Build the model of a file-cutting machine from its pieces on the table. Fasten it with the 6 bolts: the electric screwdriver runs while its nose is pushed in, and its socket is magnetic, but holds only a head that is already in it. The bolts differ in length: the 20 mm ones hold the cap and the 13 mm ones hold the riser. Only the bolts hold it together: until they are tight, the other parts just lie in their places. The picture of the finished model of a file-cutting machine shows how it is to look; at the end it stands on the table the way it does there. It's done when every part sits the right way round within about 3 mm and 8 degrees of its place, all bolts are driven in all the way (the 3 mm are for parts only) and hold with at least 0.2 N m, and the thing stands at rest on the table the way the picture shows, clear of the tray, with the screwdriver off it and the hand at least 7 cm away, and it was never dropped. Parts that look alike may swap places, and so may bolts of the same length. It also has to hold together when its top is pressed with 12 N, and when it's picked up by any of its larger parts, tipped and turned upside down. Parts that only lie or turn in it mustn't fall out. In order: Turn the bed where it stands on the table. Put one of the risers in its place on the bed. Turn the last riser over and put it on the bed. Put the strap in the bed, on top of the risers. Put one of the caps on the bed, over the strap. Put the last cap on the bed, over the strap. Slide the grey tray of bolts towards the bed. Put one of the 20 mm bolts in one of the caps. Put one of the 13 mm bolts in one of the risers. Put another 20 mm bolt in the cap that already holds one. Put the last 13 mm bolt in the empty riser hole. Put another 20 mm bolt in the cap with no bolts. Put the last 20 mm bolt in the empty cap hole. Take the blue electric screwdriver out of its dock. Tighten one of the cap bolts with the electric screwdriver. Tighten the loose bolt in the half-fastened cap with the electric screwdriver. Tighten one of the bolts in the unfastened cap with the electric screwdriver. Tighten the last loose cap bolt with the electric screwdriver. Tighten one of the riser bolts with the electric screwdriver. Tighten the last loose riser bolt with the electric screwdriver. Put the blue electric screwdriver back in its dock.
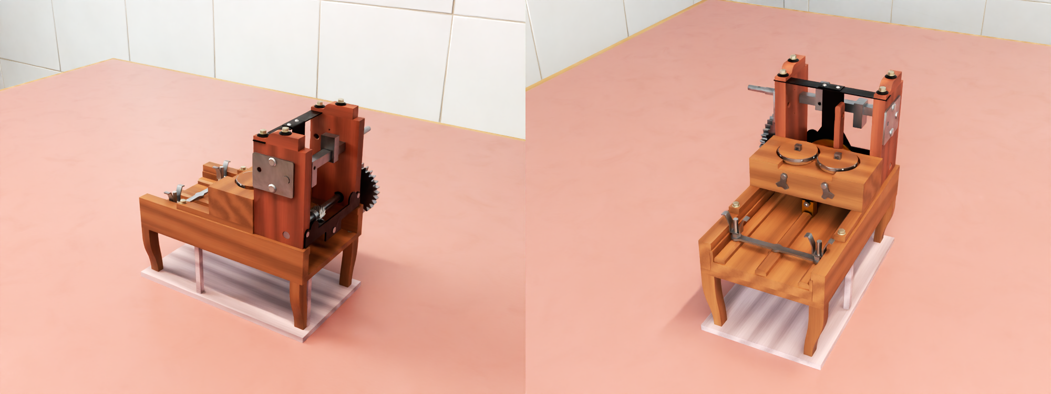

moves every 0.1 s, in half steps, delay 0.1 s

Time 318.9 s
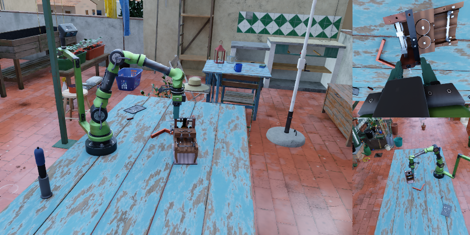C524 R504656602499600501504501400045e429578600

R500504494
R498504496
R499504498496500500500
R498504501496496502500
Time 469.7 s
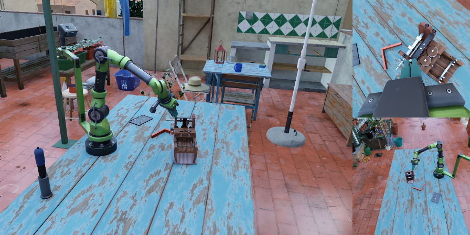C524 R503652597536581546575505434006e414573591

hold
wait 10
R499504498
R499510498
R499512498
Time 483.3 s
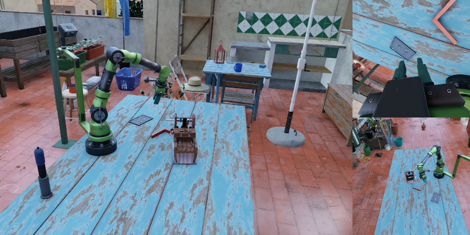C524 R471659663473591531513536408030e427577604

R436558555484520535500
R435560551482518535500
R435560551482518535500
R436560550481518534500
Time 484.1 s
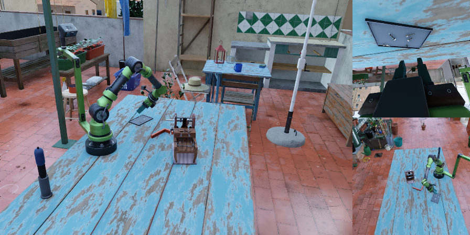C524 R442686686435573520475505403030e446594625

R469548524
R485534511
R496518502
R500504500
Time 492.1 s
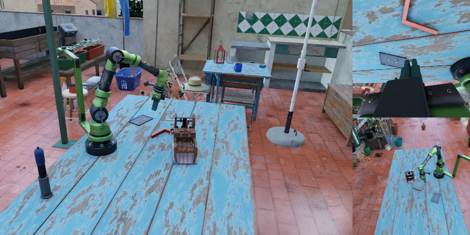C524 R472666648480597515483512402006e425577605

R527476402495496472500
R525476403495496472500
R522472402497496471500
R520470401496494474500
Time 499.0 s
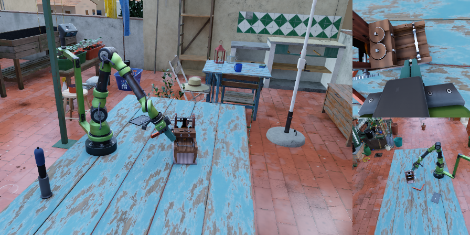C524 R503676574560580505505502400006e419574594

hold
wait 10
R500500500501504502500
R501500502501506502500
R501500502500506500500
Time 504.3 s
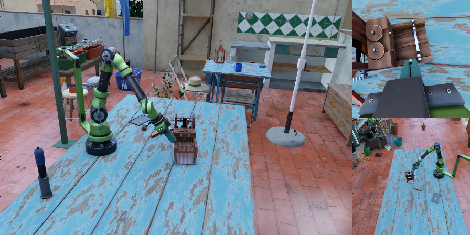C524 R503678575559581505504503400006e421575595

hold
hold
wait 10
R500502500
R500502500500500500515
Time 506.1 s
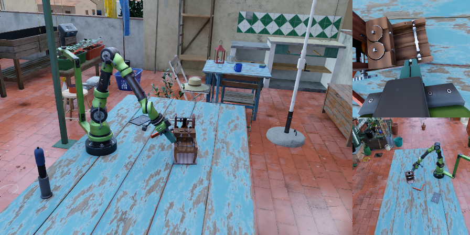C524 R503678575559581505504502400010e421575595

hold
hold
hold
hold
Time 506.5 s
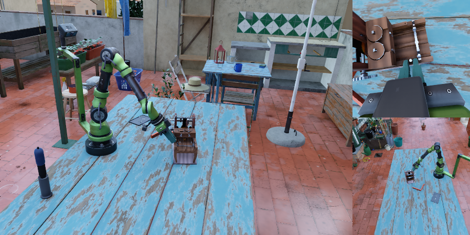C524 R503678575559581505504503400011e421575595

hold
hold
hold
hold
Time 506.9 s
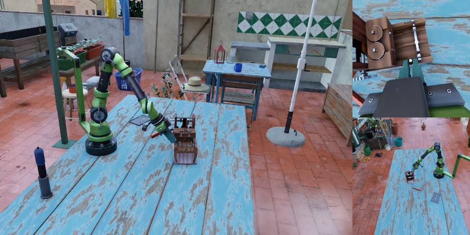C524 R503678575559581505504503400011e421575595

hold
hold
hold
hold
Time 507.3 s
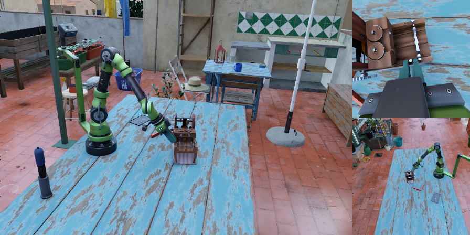C524 R503678575559581505504503400011e421575595

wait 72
R497486499
R491468499501500502519
R468460502
R443460504
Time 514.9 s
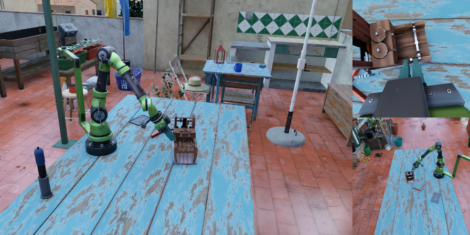C524 R501674575558581505504503400011e417574594

R431466505500494504500
R428474504500490511500
R428486508498486516500
R433504526495476526500
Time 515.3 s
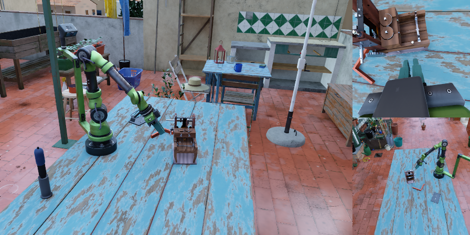C524 R486667576554584508509503400015e396573588

R441518546492468534500
R464522571490468534500
R487520590490468534500
R497520598488466533500
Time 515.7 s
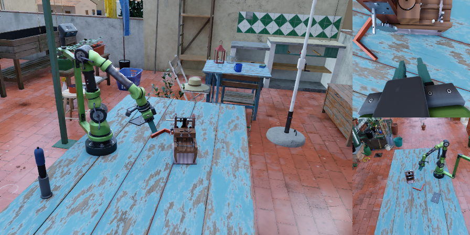C524 R476670588531594512531502405030e392573589

R500518600487468531500
R501514597484468530500
R502512594484468528500
R500514595483470527500
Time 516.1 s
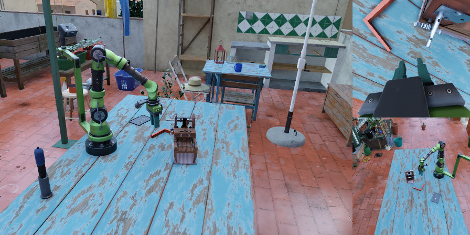C524 R476674610505600505553501415030e408573594

R494516596482470525500
R489516593479470524500
R485518590479470522500
R484518587478470520500
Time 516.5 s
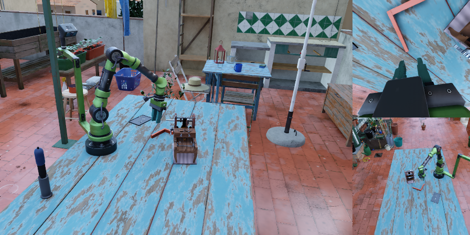C524 R475677631486598488571501430030e424576605

R479518585475470519500
R474520584475470517500
R470520584474470515500
R462520581473470513500
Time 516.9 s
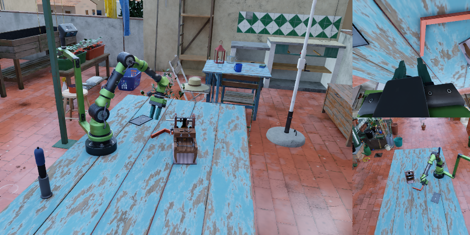C524 R470681650478591465585501448030e436585621

R457522574473470513500
R452524572472472511500
R449524571472472510500
R451526570473472507500
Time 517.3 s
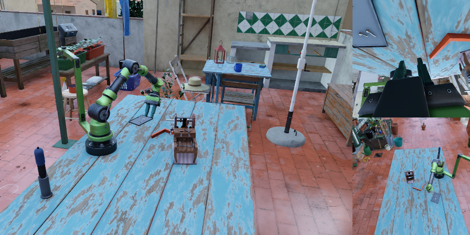C524 R460686667480579441595500469030e439599640

R452528567476476505500
R454530560484484502500
R458530550490492502500
R474530530
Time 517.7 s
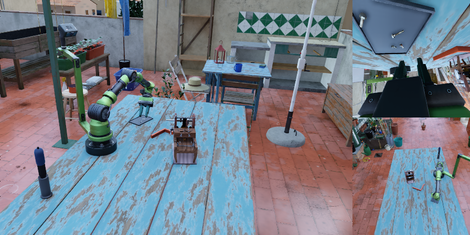C524 R449692681488567427599500484030e433617657

R490526513
R497514503
hold
hold
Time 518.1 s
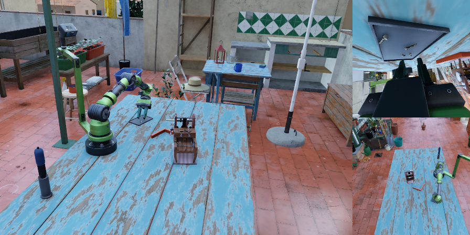C524 R447697684488567426599500485030e431624661

hold
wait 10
R500502500500498500482
R502506499
R502508499
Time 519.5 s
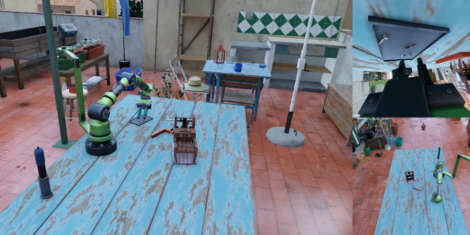C524 R447697684489567426599500485030e431623661

R502512499
R502514499
R502514499
R502512499
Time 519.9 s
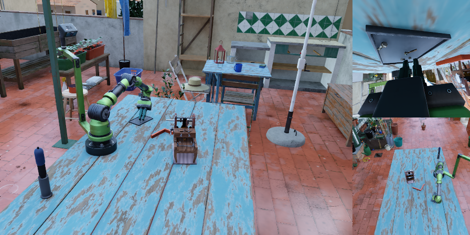C524 R447700684489567426599500485012e431625661

R500508500
R500504500
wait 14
R500502500500500500488
hold
hold
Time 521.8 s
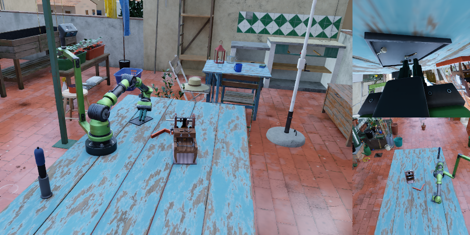C524 R448701684489567426599500485012e432626661

hold
hold
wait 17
R501496497
R503482492
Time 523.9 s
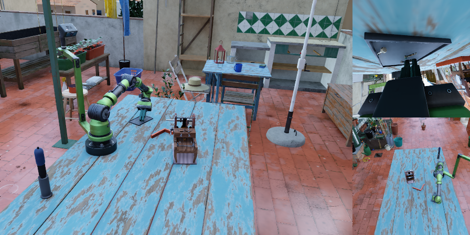C524 R448701684489567426599500485006e432626662

R512466482503502497500
R525456461504504490500e515434463
R536452446509508479500
R541452442514516466500
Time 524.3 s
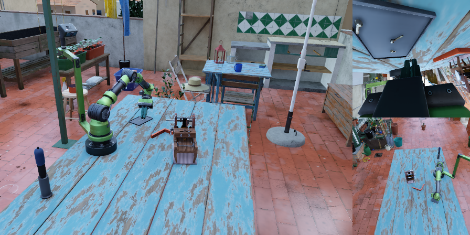C524 R452693677491569429598495483006e433617657

R544454439520520459500
R545456436522522459500
R543456437522522459500
R546456438524524460500
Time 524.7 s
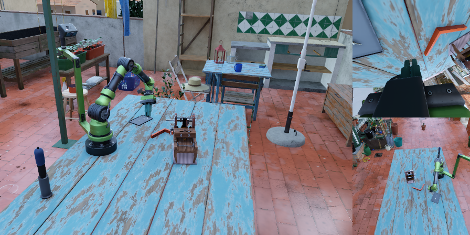C524 R461683663504580440589470466006e432596641

R546456440525524461500
R546456438526524463500
R545456436529526464500
R547456435529526466500
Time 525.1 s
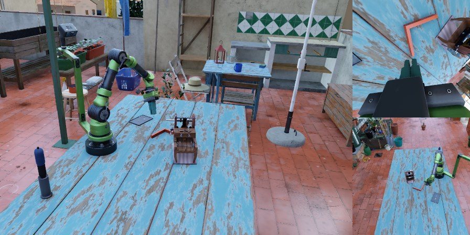C524 R471673649520587455569455443006e424582624

R545456436530526468500
R544456434530526468500
R544456434533526469500
R545456436533526471500
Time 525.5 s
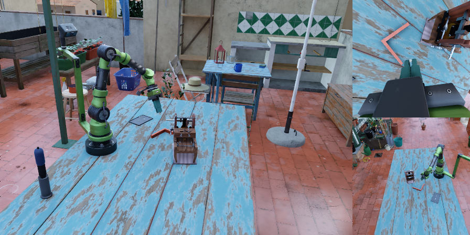C524 R481664635535589471543458421006e414574606

R545456436534526473500
R542456435537524474500
R542456435538524476500
R545458431537524478500
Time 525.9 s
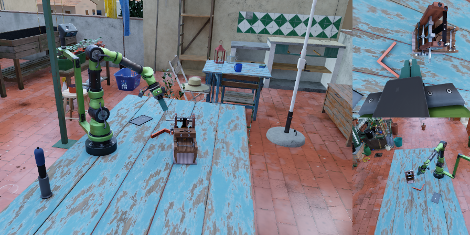C524 R491654620549586488519476405006e403572593

R546462433532520483500
R541468442521512487500
R532480457510506494500
R520502475
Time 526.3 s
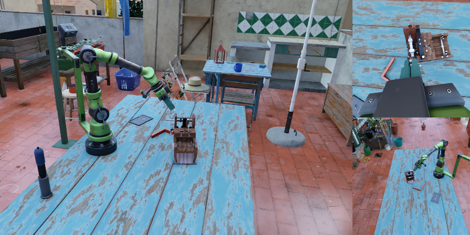C524 R500646606558581499505495400006e397573587

R509514490
hold
hold
hold
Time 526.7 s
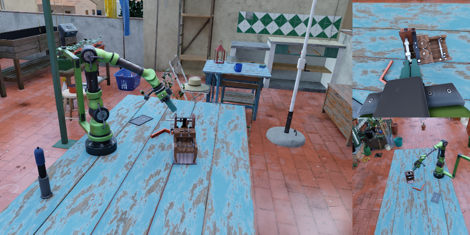C524 R502648604558581499504496400006e398573587

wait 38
R503502501499502503500
hold
R501502502500502500500
R499502503500502500500
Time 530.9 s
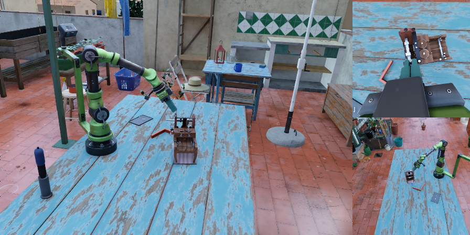C524 R503648604557582498503495400006e399573588

R500502500500502500500
R500502500
hold
hold
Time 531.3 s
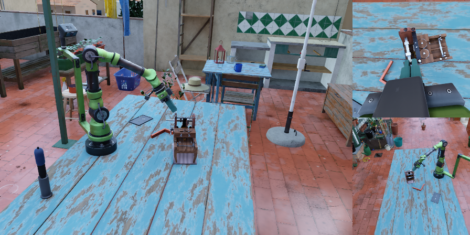C524 R503648605558582497502495400006e399573588

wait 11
R497500499501500502500
R497500499501498502500
hold
R501500502500498500500
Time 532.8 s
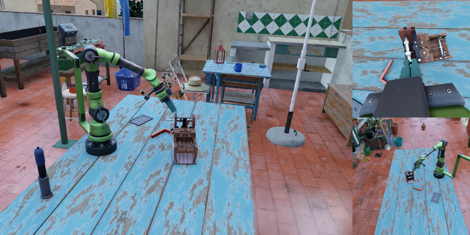C524 R502649605557582498502496400006e399573588

hold
hold
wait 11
R499498498
R499498498501500502500
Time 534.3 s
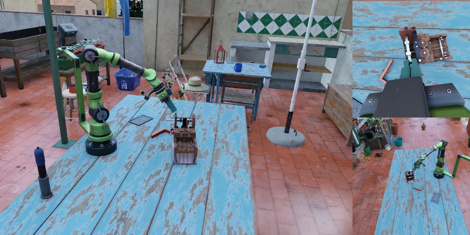C524 R502648605557582498503496400006e399573588

R499502498
R498506501
R498506501
R500506500
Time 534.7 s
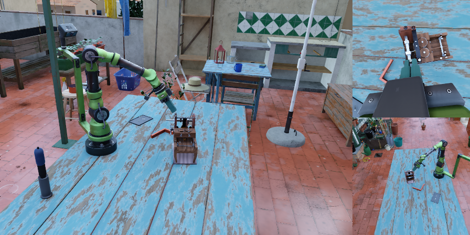C524 R502649605556583499503496400006e399573588

hold
hold
hold
hold
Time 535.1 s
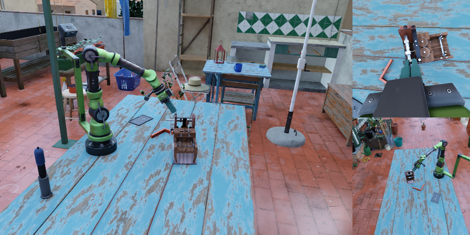C524 R502650605556583499503496400006e400573588

hold
hold
hold
hold
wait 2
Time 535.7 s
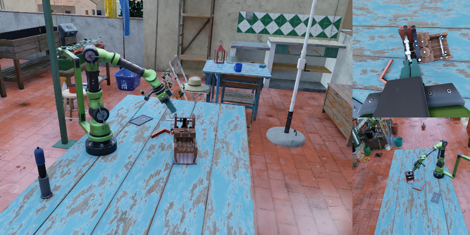C524 R502650605556583499503496400006e400573588

hold
hold
hold
R500502500
R500504500
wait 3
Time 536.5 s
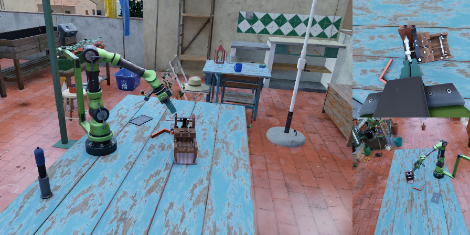C524 R502650605556583499503496400006e400573588

hold
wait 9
R500502500
R500506500
R500510500
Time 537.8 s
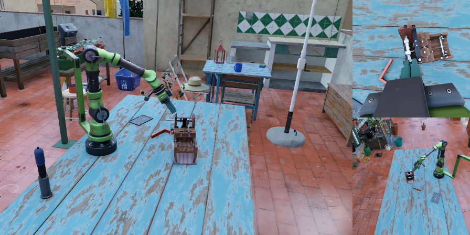C524 R502650605556583499503496400006e400573588

R500510500
R499508498
R500508500
R500506500
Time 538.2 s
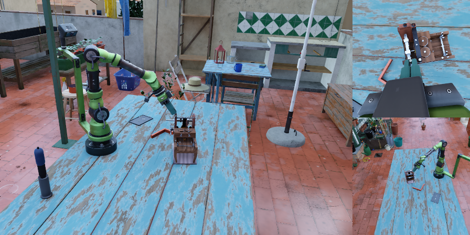C524 R502652604556583499503496400006e401573589

hold
hold
hold
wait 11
R499500498501500502514
